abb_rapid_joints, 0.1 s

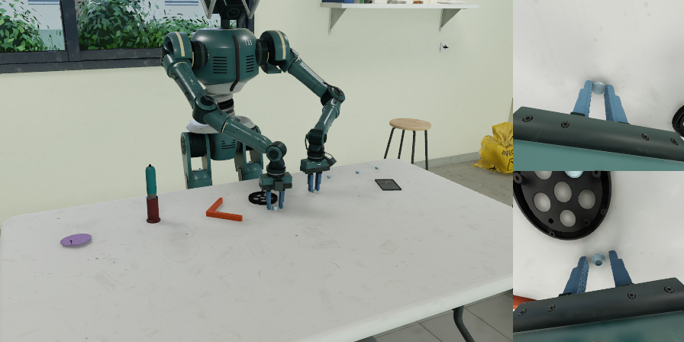R joints 59 -3 -90 40 -110 68 -122, 507 -2 774, -3 2 -100, 21 98 1, 34. L joints 42 40 -73 88 -126 74 49, 425 213 779, 0 0 -100, 2 -100 0, 21. Torso joints 491. Base. Camera 1935 -759 1491, -85 40 -34, 43 90 1
T_ROB_R: MoveAbsJ [58.5,-2.9,-89.9,39.5,-110.2,68.0,-122.1], vmax, fine, tool0;
T_ROB_R: g_MoveTo 34.2;
T_ROB_L: MoveAbsJ [41.8,39.9,-72.9,87.7,-125.7,73.5,48.9], vmax, fine, tool0;
T_ROB_L: g_MoveTo 21.0;
Set_torso [490.7];
Set_base [0.0,0.0,0.0];

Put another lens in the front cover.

T_ROB_R: g_MoveTo 19.2;
T_ROB_L: g_MoveTo 17.3;
Set_base [-0.1,-0.1,0.0];
